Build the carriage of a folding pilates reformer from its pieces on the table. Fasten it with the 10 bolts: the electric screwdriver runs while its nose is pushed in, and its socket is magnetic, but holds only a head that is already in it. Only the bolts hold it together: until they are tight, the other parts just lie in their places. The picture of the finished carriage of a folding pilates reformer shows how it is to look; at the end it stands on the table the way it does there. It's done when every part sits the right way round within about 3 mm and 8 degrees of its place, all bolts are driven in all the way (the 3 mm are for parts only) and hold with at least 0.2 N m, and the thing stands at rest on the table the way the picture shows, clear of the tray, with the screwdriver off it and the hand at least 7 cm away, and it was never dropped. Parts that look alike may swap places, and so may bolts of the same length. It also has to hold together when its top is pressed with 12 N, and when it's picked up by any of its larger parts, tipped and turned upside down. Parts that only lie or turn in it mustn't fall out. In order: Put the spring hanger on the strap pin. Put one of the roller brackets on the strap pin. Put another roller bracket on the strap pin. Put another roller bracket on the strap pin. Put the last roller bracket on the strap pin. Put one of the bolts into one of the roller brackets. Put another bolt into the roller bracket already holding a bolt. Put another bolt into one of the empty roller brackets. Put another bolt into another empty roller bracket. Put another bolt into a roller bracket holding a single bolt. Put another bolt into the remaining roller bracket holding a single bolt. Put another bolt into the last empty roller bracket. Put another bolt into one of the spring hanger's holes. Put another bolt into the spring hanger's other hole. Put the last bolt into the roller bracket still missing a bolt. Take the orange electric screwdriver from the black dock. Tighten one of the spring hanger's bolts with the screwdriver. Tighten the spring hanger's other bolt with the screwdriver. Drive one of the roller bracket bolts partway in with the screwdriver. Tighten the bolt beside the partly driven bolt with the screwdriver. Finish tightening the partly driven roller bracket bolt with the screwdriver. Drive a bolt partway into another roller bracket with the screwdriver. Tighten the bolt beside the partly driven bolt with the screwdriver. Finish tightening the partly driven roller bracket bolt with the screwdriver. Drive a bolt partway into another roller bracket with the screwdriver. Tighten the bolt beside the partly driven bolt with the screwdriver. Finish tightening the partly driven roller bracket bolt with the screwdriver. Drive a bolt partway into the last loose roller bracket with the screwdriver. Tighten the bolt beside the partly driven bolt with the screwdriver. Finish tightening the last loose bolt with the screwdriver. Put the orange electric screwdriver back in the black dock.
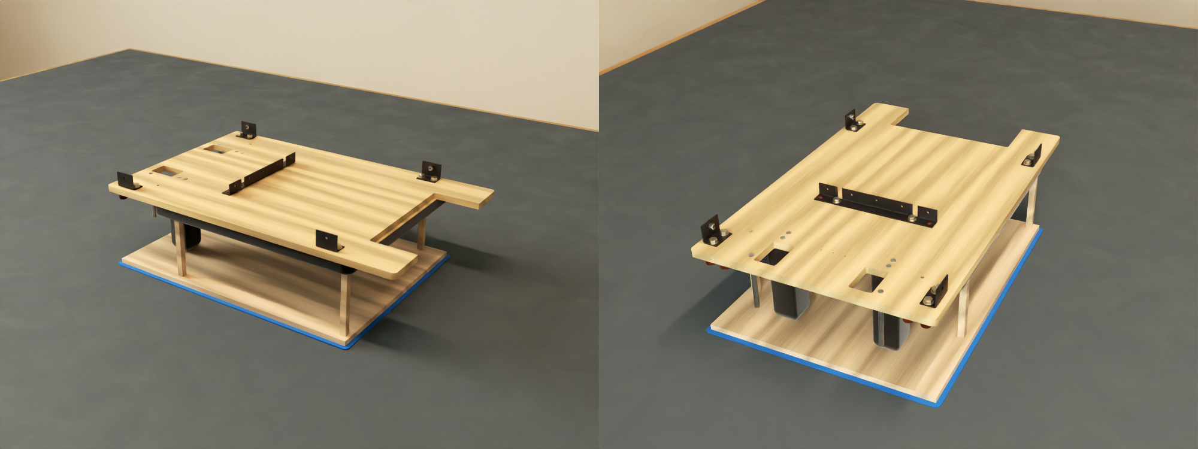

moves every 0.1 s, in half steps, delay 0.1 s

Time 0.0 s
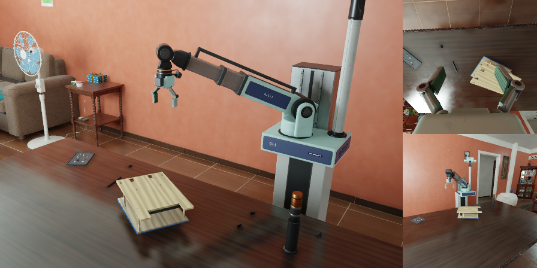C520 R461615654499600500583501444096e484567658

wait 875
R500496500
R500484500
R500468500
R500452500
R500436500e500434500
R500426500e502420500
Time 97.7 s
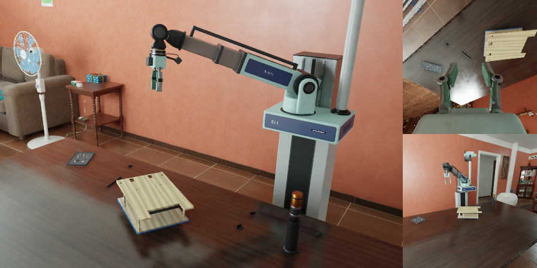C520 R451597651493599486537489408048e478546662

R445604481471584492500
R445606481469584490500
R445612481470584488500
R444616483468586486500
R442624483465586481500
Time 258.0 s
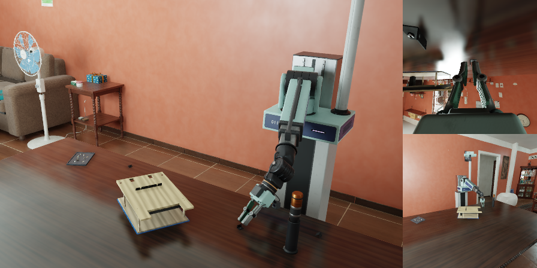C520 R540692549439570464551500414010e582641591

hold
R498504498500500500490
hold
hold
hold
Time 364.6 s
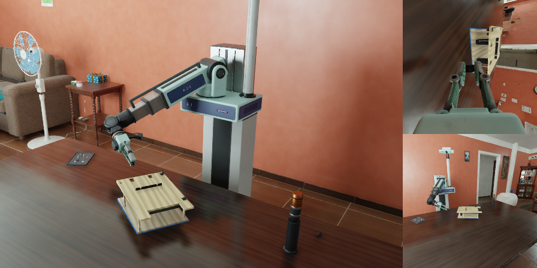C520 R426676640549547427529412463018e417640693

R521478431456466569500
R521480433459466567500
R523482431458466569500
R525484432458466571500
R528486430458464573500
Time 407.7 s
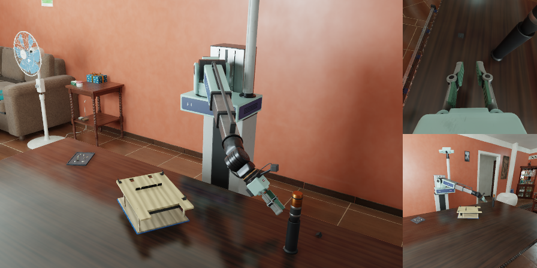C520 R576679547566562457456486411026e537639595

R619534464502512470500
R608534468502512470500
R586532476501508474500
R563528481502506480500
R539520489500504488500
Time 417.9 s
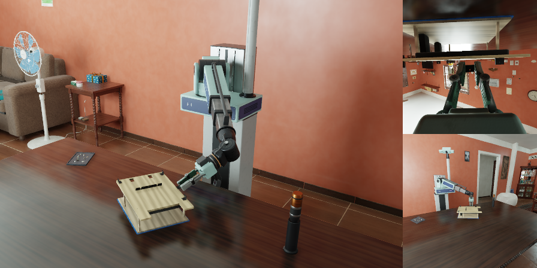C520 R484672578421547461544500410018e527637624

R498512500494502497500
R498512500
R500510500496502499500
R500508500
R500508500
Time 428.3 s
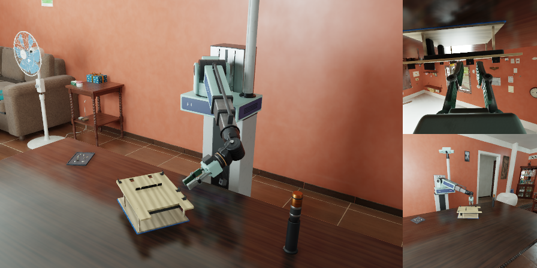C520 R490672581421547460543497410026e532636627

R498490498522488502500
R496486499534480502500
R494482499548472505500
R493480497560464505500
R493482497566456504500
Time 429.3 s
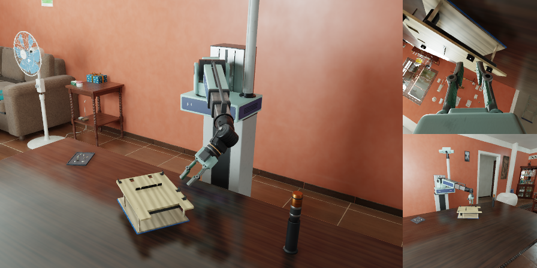C520 R488667580435568466575549454026e522621623

R491494494563436500500
R491494494563434500500
R489494494559430499500
R491494494558428497500
R491496494554428496500
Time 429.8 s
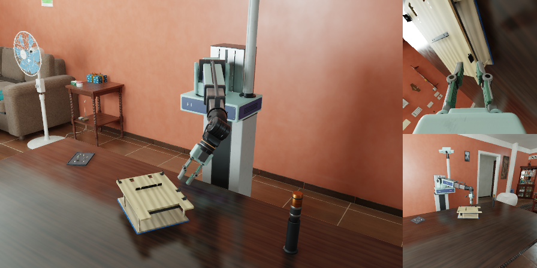C520 R486665579449581472581556514026e514614618

R491496494550430495500
R491498494546430492500
R489498494544426492500
R489498494543422490500
R487500495541420487500
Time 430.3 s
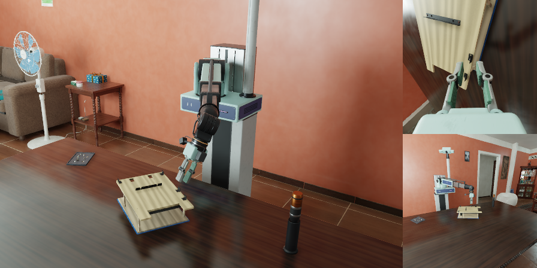C520 R484665578464591480562539567026e505609612

R489500496537420487500
R489500494533422486500
R489500494529422485500
R489500496527422485500
R489502496526420482500
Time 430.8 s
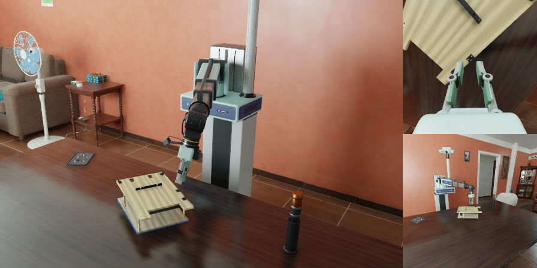C520 R481665577481598489518515597026e495606607

R491502496522418482500
R493502497520424481500
R493502497516432483500
R494502497511446486500
R496502497508460489500
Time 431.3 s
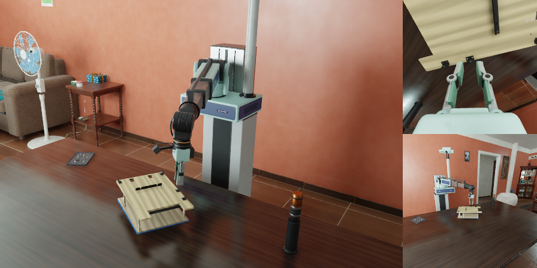C520 R480665576497600498468501595026e487606601

R498500498503474493500
hold
R500500500
hold
hold
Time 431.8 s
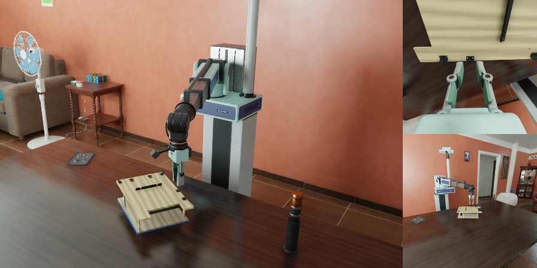C520 R479665576501600500454501589026e485606600

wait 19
R500502500
R500508500
R500516500
R500526500
R500532500502500500500
R500532502
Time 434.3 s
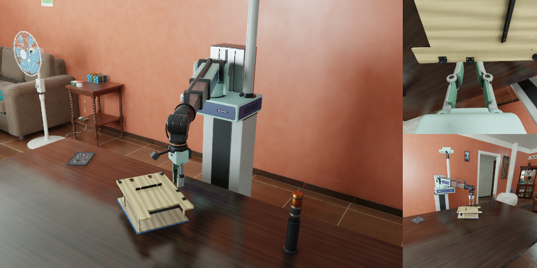C520 R479668576501600500455501589026e485609600

R500528500
R500520500
R500514500
hold
R500504500500500500473
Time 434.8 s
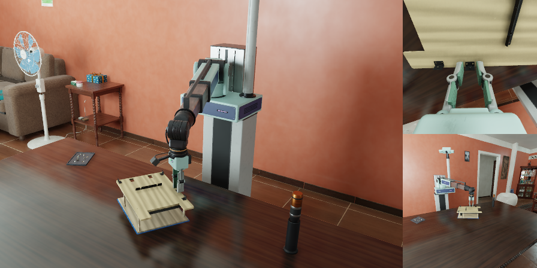C520 R479673576501600500455500589026e485612600

hold
R500500500
hold
hold
hold
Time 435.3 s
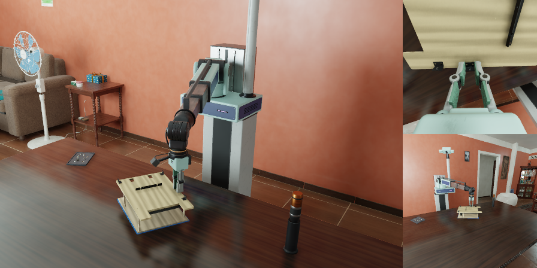C520 R479673576501600500455500589018e485613600

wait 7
R500496500500502500500
R500492500500504500500
R497484495500514500500
R493480493500528500500
R485478485500548500500
R477480479500564500500
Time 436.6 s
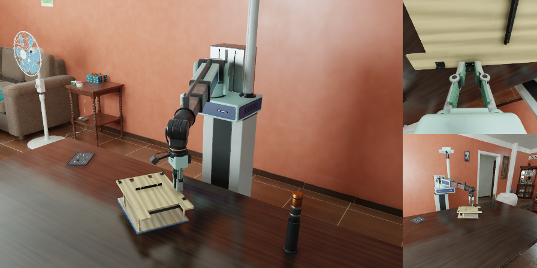C520 R479671575501600500463500593018e484610599

R475482473500574500500
R471486470500580500500
R469490468500584500500
R466492465500588500500
R464494463500590500500
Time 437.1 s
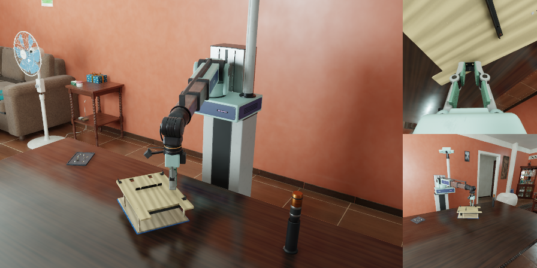C520 R474668570501600500509500600018e480608594

R463496460500592500500
R463496460500592500500
R460496462500594500500
R460496462500594502500
R458498462500596502500
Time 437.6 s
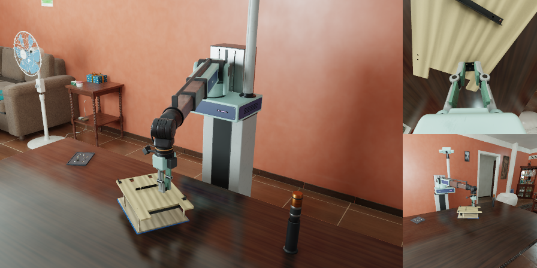C520 R466667562501600499571500570018e472607585

R461498460500596500500
R461500460500596500500
R461500460500596500500
R460500462500594500500
R460500462500594500500
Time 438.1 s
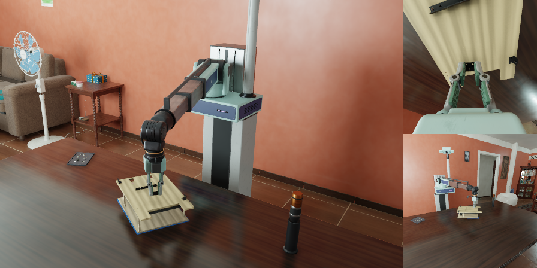C520 R459666554500600499599500511018e465607576

R462502464498592500500
R464504465498588500500
R466504465500586500500
R468506465500588500500
R468508467500588500500
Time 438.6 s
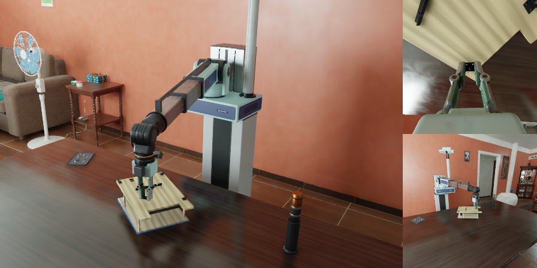C520 R452667546499600499587500451018e458608569

R471510470500584500500
R474512475500576500500
R481512480500558500500
R488510488500540500500
R493506495500524500500
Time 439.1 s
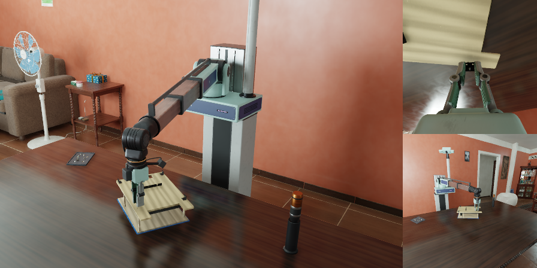C520 R447669541499600500551500414018e454610564

hold
hold
hold
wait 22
R500502500
R502504498500500502500
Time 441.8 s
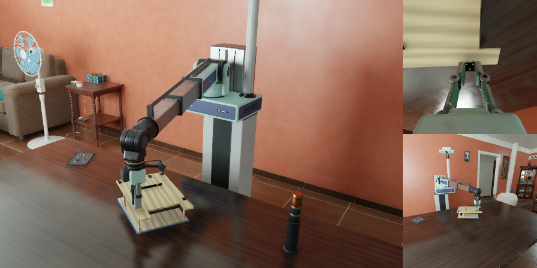C520 R446670540499600500545500411018e453610564

R502508498
R502510500499500504500
R500512500
R500512500499500504500
R500510500
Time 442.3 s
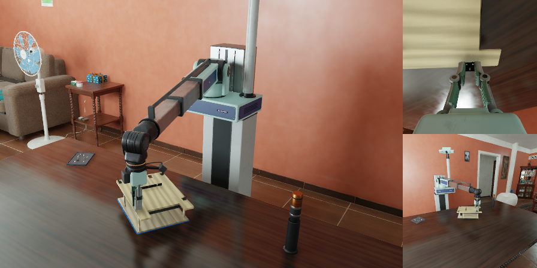C520 R446671540497600500545501411018e455612564

R500508500
R500506500
R500506500
R500508500
hold
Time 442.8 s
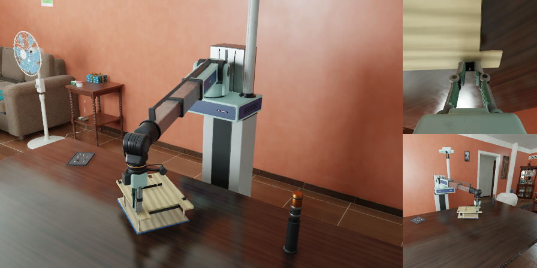C520 R446673540496600499545501411018e455613564

R500506500
R500500500
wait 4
R500500500500500500515
R500500500500500500508
hold
hold
hold
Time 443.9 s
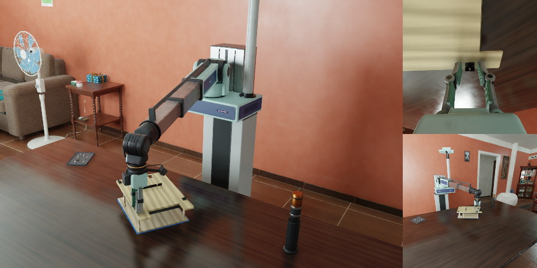C520 R446673540496600499545501411024e455613564

hold
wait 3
R500498500
R500496500
R500488500
R498480500
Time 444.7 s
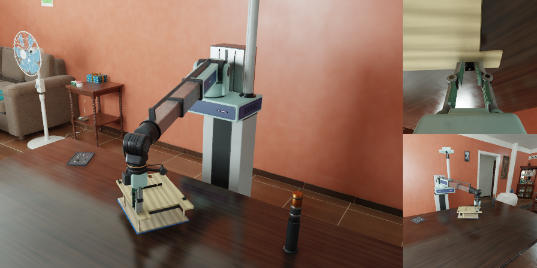C520 R446672540496600499545501411026e455613564

R500470500
R500464502
R502466502
R502474502
R500484500
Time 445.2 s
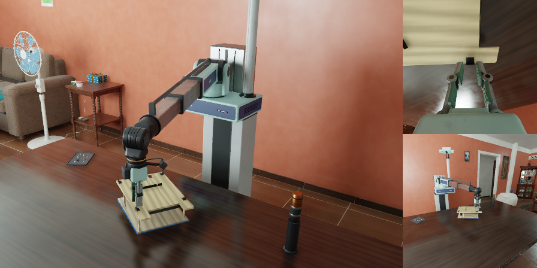C520 R446666540496600499545501411026e455607565

hold
hold
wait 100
R499496504500496502500
R496492511499490504500
R487486528500476510500
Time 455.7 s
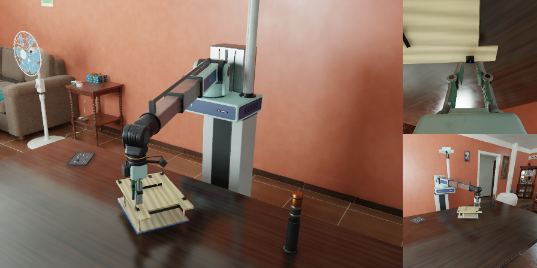C520 R446665540496600499546501411026e455606565

R474480550499462516500
R461478576500448522500
R450480601501440527484
R445486616505434529500
R440494623507434530500
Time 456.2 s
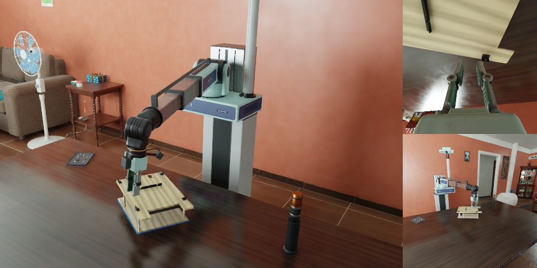C520 R441662551486599496566507425026e456604577

R437502627510434530500
R435508630512434531500
R434510632514436531500
R434508632516438534500
R434508632518440534500
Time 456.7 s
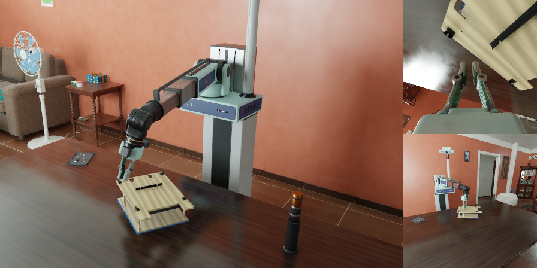C520 R426662579467594491590529467010e454607609

R434508632520440532500
R432510632522442533500
R433510630524444533500
R435514628524448533500
R440518625527450532500
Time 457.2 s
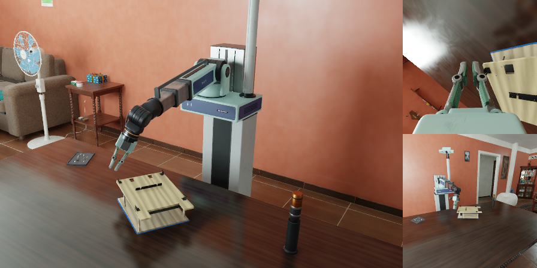C520 R413664603452587487587549506010e452611631

R439518627528450534500
R439520631532448535500
R437520630534450537500
R435520628536452535500
R435522626536454535500
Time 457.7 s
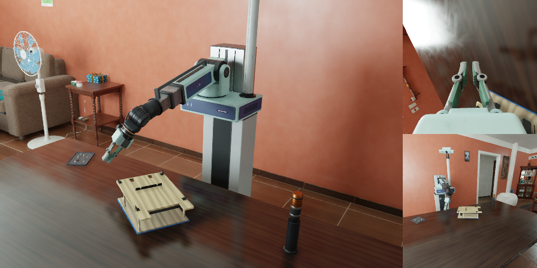C520 R400668628438577483565562544010e449618657

R436522624538456536500
R438524625538458536500
R438526621540460536500
R439528619542462536500
R439530619542464536500
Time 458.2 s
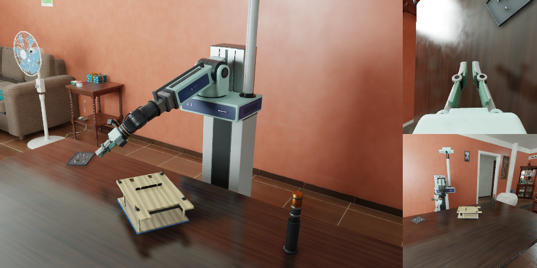C520 R385673655425563479527557578010e445629684

R441532617542466534500
R444530612542470534500
R450530602541472532500
R457528586537476529500
R463528574534480525500
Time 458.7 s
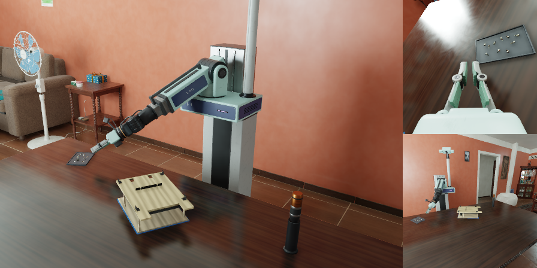C520 R373678677416549477496535593010e440640703

R467526565532482522500
R470528561532484522500
R470532560532484524500
R473534554530486524500
R478532543527488519500
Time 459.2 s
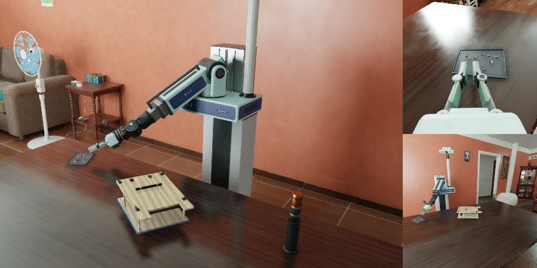C520 R366684690411540477480512597010e436650713

R484524530520490514500
hold
hold
hold
hold
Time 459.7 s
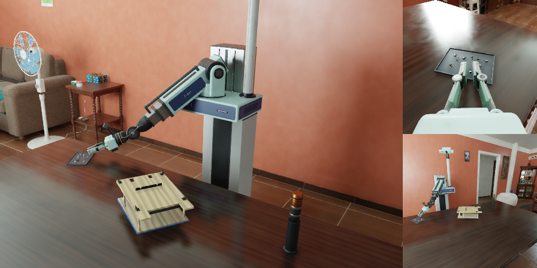C520 R364688695410535476474500597010e435654716

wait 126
R498502500
R498504500
R496508499
R494510499500500498500
R492512499501498496500
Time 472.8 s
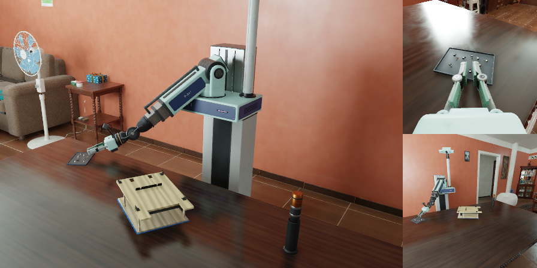C520 R363688695410535476474500597010e434654716

R492512499
R492512499
R494512497500500498500
R494510497
R496510497500500498500
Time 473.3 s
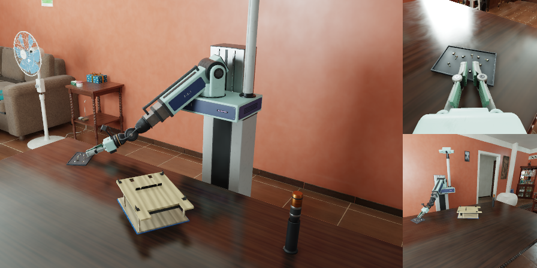C520 R362691695410537475474500596010e432656716

R496508499
R498508500
R500508500
R500508500
R500506500
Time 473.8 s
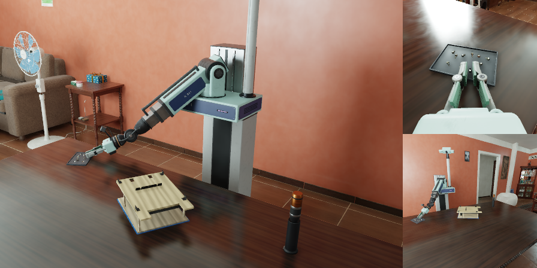C520 R361693694411538475474500596010e431657715

R500506500
R500500500
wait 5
R500500500500500500495
R500500500500500500495
R500500500500500500495
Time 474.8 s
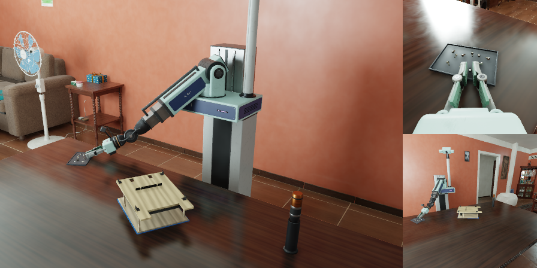C520 R361693694411538475474500596007e432657715

hold
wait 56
R500496500
R500490498498502498500
R505482493491504494500
R511474484486508489500
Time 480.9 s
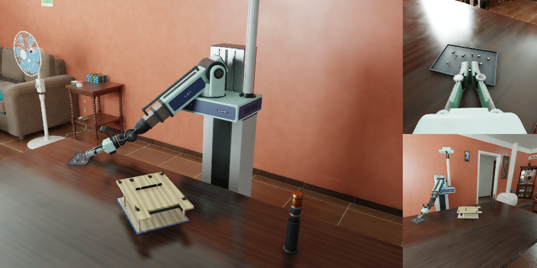C520 R361692694411538476474501597006e432657715

R515472474481510484500
R518472469477512481500
R519474463475512479500
R522474461475514481500
R522478457475514479500
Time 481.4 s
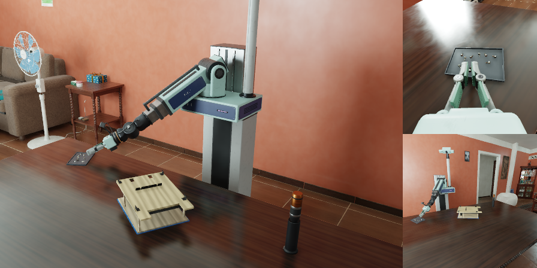C520 R365686688414546477484519597006e434648710

R525480456475516479500
R525482456475516479500
R527484454475516479500
R533478445470520474500
R540474428461528468500
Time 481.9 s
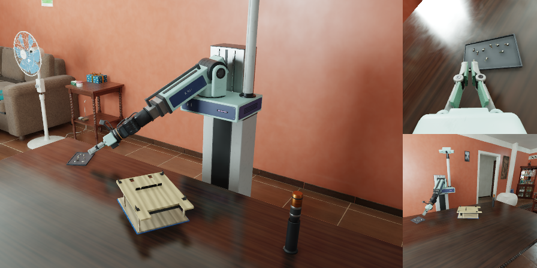C520 R370682680419554478499536593006e436640703

R549468412455536461500
R560468397452544454500
R568468391450548452500
R571468385450552450500
R571468385454554453500
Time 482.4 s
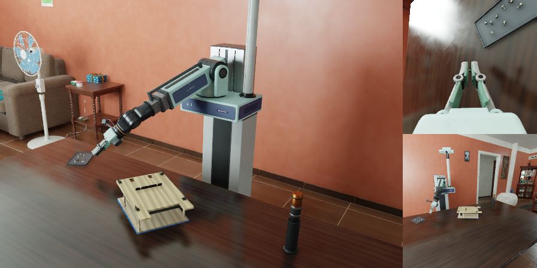C520 R382676660431570481539558572006e439627686

R568470389458556453500
R566472390462558456500
R566474388464562454500
R566474386466564455500
R567474384468568455500
